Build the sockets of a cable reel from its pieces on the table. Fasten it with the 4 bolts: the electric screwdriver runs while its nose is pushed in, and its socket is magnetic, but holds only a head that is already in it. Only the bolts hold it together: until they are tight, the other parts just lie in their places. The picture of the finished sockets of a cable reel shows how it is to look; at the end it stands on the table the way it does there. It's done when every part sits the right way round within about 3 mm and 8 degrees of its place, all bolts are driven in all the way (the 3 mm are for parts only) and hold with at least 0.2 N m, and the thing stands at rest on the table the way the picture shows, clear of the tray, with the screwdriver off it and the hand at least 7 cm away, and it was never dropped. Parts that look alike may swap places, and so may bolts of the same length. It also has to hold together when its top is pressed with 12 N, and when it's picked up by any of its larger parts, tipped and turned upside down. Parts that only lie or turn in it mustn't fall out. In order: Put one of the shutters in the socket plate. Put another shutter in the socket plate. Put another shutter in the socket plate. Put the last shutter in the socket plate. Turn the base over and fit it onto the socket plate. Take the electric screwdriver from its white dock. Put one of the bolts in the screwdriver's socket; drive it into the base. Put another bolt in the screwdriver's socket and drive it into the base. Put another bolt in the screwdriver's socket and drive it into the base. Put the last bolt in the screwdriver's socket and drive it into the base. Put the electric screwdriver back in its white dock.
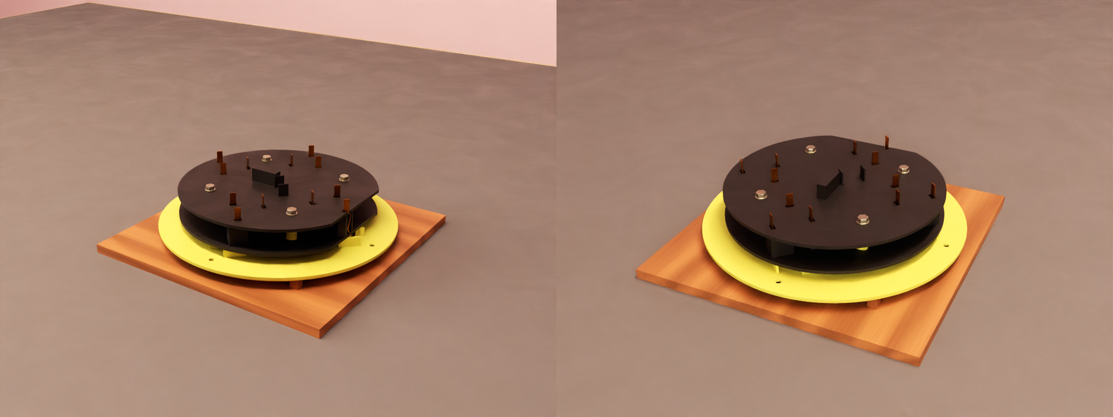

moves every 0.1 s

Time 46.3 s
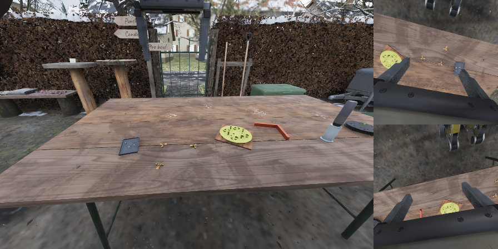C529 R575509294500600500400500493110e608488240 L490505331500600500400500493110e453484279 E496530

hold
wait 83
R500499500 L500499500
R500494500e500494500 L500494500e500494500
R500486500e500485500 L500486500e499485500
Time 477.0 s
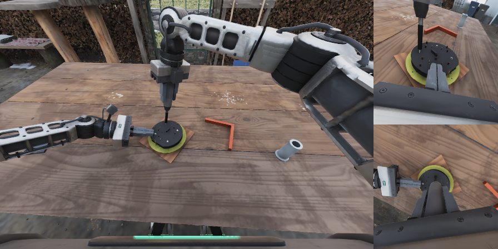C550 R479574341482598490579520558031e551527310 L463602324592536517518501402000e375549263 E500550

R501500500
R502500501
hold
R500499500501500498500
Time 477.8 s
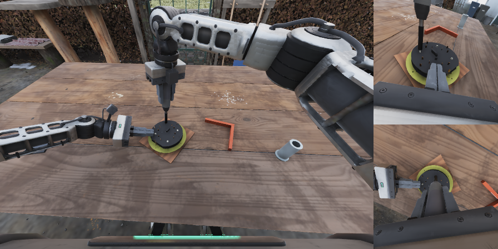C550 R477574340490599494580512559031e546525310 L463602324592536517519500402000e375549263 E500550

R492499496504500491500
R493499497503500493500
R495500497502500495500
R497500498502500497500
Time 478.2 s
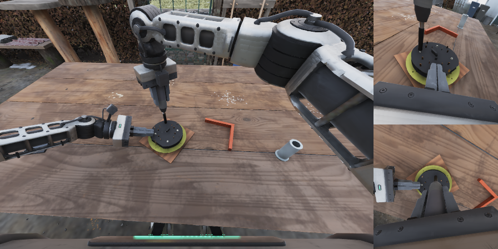C550 R474574338500600499580501559031e539523308 L463602324592536517519500402000e375549263 E500550

hold
hold
hold
hold
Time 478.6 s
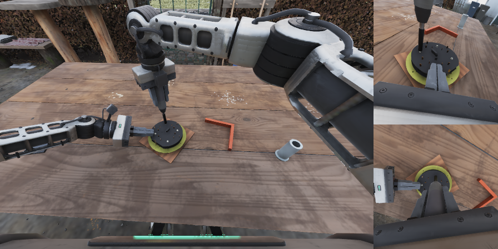C550 R473574338501600500580499559031e539523308 L463602324592536517519500402000e375549262 E500550

hold
hold
hold
R500500500
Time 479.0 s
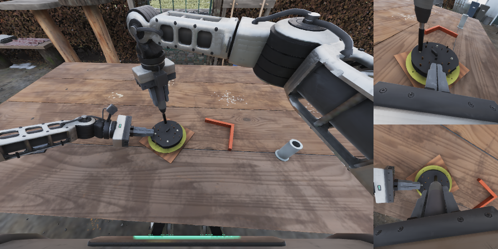C550 R473574338501600500580499559031e539523308 L463602324592536517519500402000e375549262 E500550

R500503500 L499506499
R500506501 L499507499
R501507501
R501508501 L499508500
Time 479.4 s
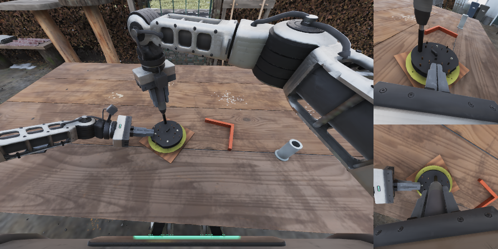C550 R473575338500600500580500559031e539523309 L463602324592536518519500402000e375550263 E500550

R501507501
R500507501
R500507501
R501508501
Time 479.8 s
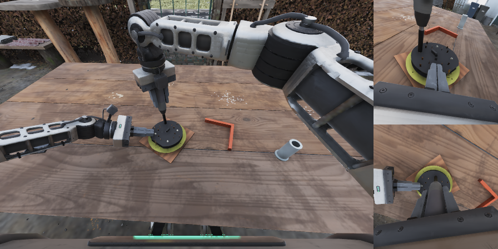C550 R473576338500600500580499559031e538524309 L463602325592536518519500402000e375550263 E500550

L498509500
R501508501
L498509499499500502500
hold
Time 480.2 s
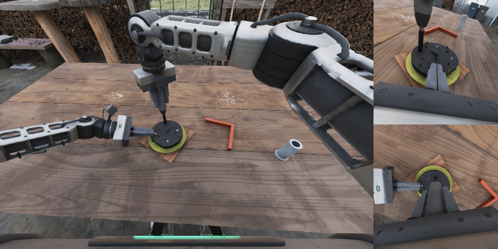C550 R473576338500600500580500559031e539524309 L463602325592535517518501402000e375550263 E500550

hold
R501508501
hold
R500509501
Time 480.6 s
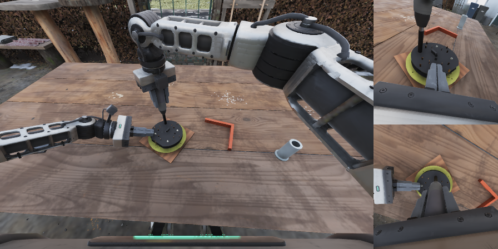C550 R473576338500600500580500560031e539524309 L463602325592535517518501402000e375550263 E500550

hold
R501508501
R501508501
hold
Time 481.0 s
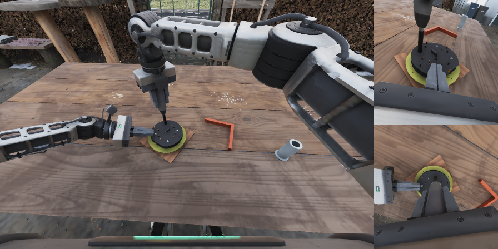C550 R473576338500600500580500559031e539524309 L463602325592535517518501402000e375550263 E500550

hold
hold
hold
R501508501
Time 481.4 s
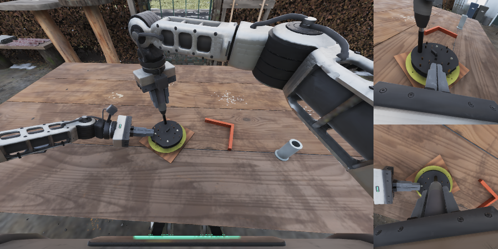C550 R473576338500600500580500559031e539524309 L463602325592535517518501402000e375550263 E500550

hold
hold
R500508501
hold
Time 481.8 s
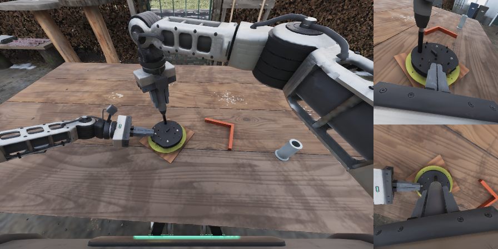C550 R473576338500600500580500559031e539524309 L463602325592535517518501402000e375550263 E500550

hold
R501508501 L499510500
hold
L498509500
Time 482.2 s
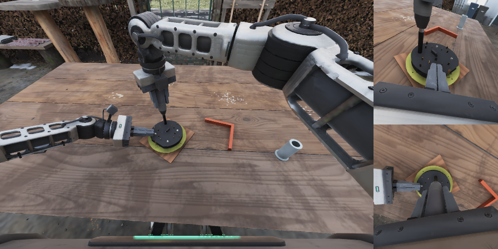C550 R473577338500600500580500560031e539524309 L463602325592535517518501402000e375550263 E500550

hold
R500508501
R501509501
hold
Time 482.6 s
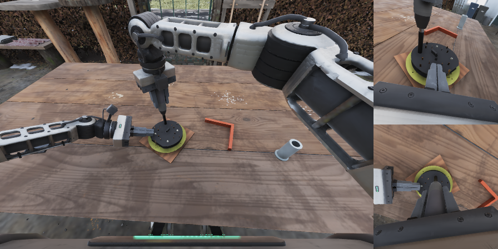C550 R473577338500600500580500560031e539524309 L463602325592535517518501402000e375550263 E500550

hold
R500508501
hold
hold
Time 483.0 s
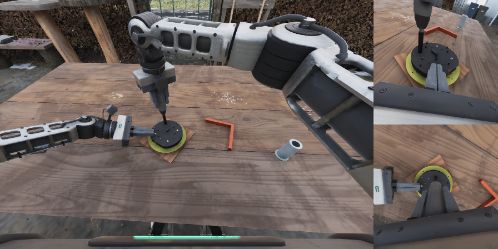C550 R473577338500600500580499559031e538524309 L463602325592535517518501402000e375550263 E500550

hold
hold
hold
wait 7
Le509554469
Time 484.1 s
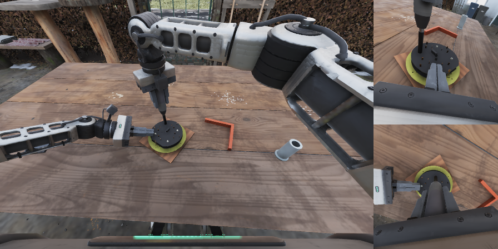C550 R473577338500600500580499559031e538524309 L463602325592535517518501402000e375550263 E500550

hold
L493509500
hold
hold
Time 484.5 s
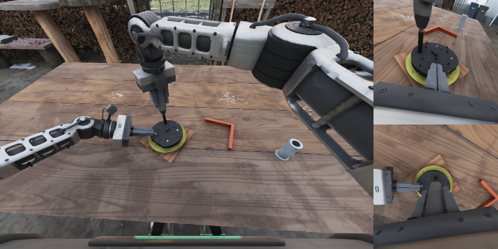C550 R473576338500600501580499559031e538524309 L463602325592536517518501402000e378563255 E500550

R501508501
hold
L499508500
hold
hold
L499508499
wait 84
R500501501
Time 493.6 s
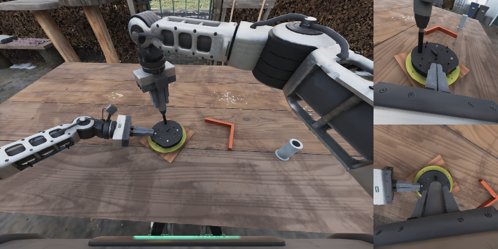C550 R473576338500600500580500559031e539524309 L463602325592536517518501402000e378563255 E500550

R500492501
R500484501
R501476501
R506474498
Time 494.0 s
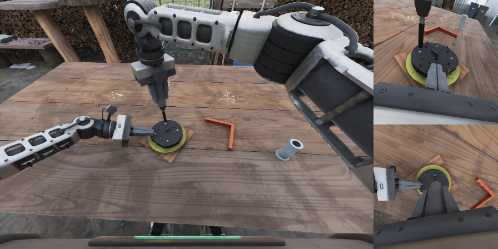C550 R473570338501600500580499559031e538520308 L463601324592535517518501402000e378563255 E500550

R515476496500501500500
R530482494499503500500 L498500499
R542490490499504500500 L496490499499500503507
R549494487500505500500 L485479498499500508500
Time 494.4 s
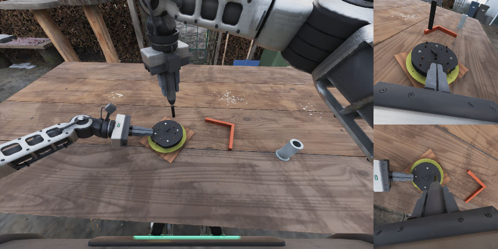C550 R486562335501600500583499556031e552516308 L462600324591537517518500402005e377561254 E500550

R551495485500505500500 L470473494498500513505
R551496484499504500500e553497490 L459477491497500516500
R552497484499504500500 L455483490496500519506
R552497485499504499500 L452488490496500520500
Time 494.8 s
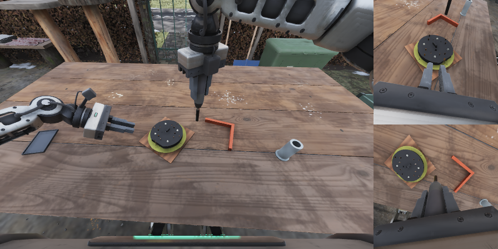C550 R509560329500600500586500551031e576516305 L446590320580559515519500402015e370545249 E500550

R551496486500505499500 L450492490496500520505
R550496486500505500500 L454497491497501517500
R551496485499504500500 L463500492497501515500
R551496485499504500500 L473502495498500511500
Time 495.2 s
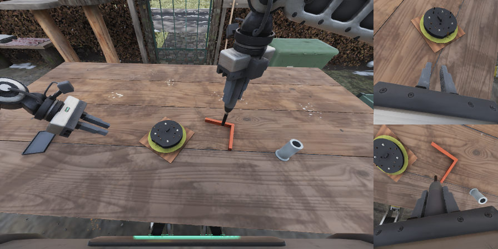C550 R531559322500600500590500544031e596517294 L426587316561578511519500402020e368536243 E500550

R550495485500505500500 L481503497499500508500
R551495485500504499500 L489503498
R552496485499504499500
R551497485499505500500 L500501500499500500500
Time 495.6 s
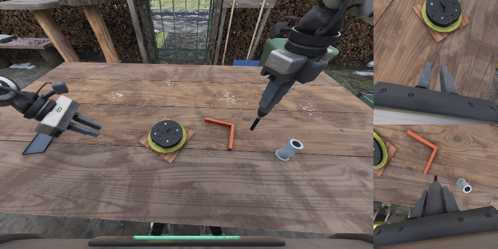C550 R551557317501600500592499539031e613520278 L420588315555583511519500402020e368534241 E500550

R550497486500505500500e525505458
R550497486500504499500 L500500500
R549496487500504500500
R544499488500504500500
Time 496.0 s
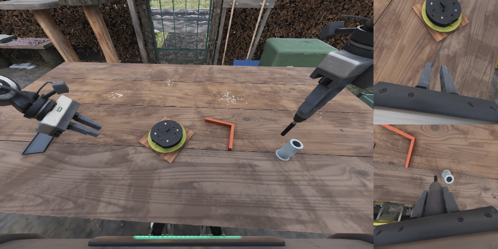C550 R576556310500600500595500532031e623523260 L420588315555583510519499402020e368535242 E500550

R536502490499503499500
R524505494499502499500
R514508498
R506506499
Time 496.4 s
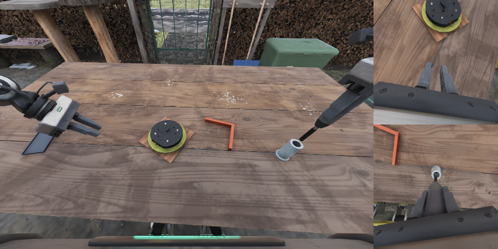C550 R588558307501600499596499529031e626526251 L420588315555583510519500402020e368535242 E500550

hold
R500499500
hold
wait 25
R500500500
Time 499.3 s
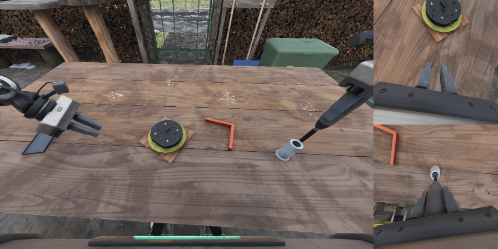C550 R589559307501600499596499529031e626526250 L420588315555583510519500402020e368535242 E500550

R500507500
R499516500500500501500
R499524500
R500530500
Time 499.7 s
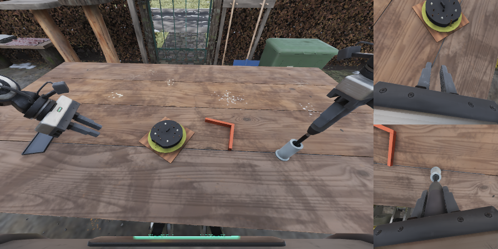C550 R589567307500600499596500529031e626528249 L420588315555583510519500402020e368535242 E500550

R500532499
R499530499
R500524500
R501517500
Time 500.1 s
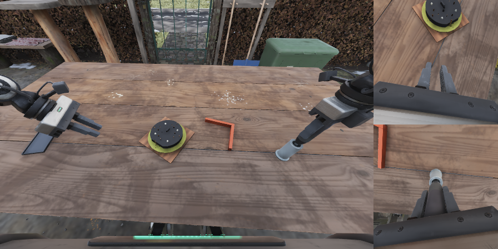C550 R589580307500600499596500529031e626530246 L420588315555583510519500402020e368535242 E500550

R500512500
R500509500
R500506500
hold
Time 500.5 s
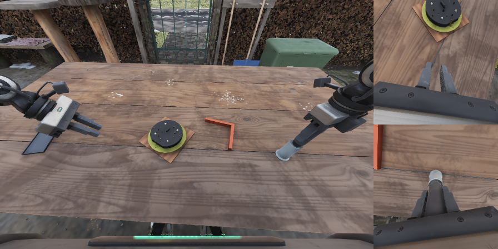C550 R589584307500600499596500529031e627530246 L420588315555583510519500402020e368535242 E500550

hold
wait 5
R500500500501500500523
hold
hold
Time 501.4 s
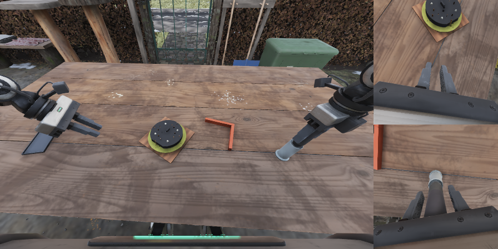C550 R589583307500600500596500529054e627530246 L420588315555583510519500402020e368535242 E500550

hold
R500496500
R500487500
R500474501
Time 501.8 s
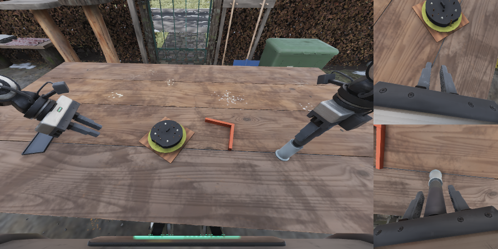C550 R589579307500600500596500529054e627530246 L420588315555583510519500402020e368535242 E500550

R500462501
R500459501
R499463501
R499470500
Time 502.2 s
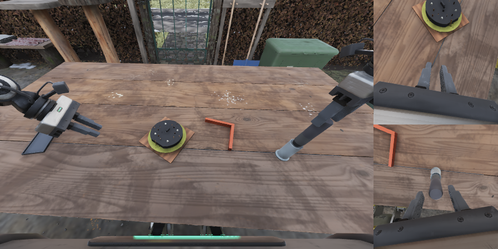C550 R588562308500600501596500529054e626528249 L420588315555583510519500402020e368535242 E500550

R499479500e499493506
R500488500
R500495500
hold
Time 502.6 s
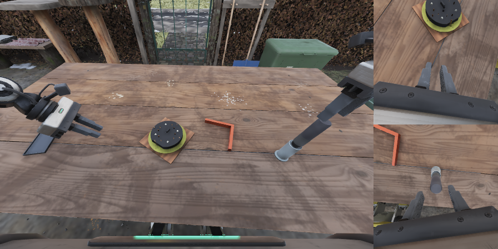C550 R588559308500600500596500529054e626527250 L420590315555583510519500402020e368535242 E500550

R500500500
hold
hold
hold
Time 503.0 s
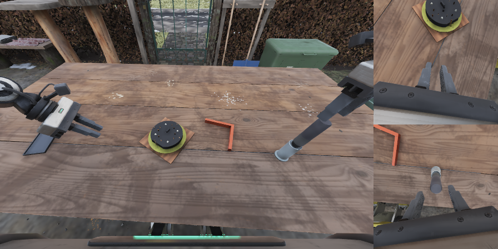C550 R588559308500600500596500529054e626527250 L420589315555583510519500402020e368535242 E500550

hold
hold
hold
hold
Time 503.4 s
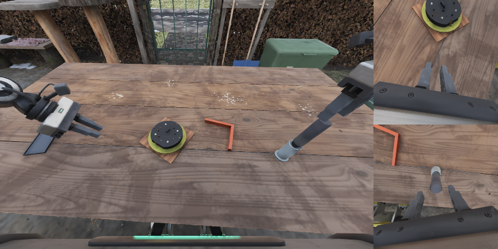C550 R588559307500600500596500529054e626527250 L420589315555583510519500402020e368535242 E500550

done
